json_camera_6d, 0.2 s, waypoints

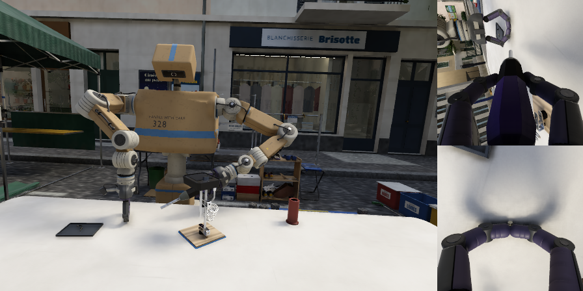R -347 283 833, -3 99 14, -32 -15 94, 0, tips 0 -7 128, 0 7 129. L -88 176 873, -85 39 -35, 30 91 28, 27, tips 0 23 146, 0 -20 146. Base. Camera 409, 4 -99 -14
{"right": {"position": [-0.347, 0.283, 0.833], "rotation": [-0.947, 0.013, -0.320, -0.319, -0.145, 0.937], "gripper": 0.000, "thumb": [0.000, -0.007, 0.128], "index": [0.000, 0.007, 0.129]}, "left": {"position": [-0.088, 0.176, 0.873], "rotation": [-0.426, -0.136, 0.894, 0.303, 0.910, 0.283], "gripper": 0.027, "thumb": [0.000, 0.023, 0.146], "index": [0.000, -0.020, 0.146]}, "base": [0.000, 0.000, 0.000]}

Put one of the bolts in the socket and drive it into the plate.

{"right": {"position": [-0.348, 0.283, 0.834], "rotation": [-0.947, 0.012, -0.320, -0.318, -0.147, 0.936], "gripper": 0.000, "thumb": [0.000, -0.001, 0.125], "index": [0.000, -0.001, 0.124]}, "left": {"position": [-0.088, 0.175, 0.873], "rotation": [-0.426, -0.136, 0.895, 0.303, 0.910, 0.282], "gripper": 0.012, "thumb": [0.000, -0.003, 0.134], "index": [0.000, 0.015, 0.127]}, "base": [0.000, 0.000, 0.000]}
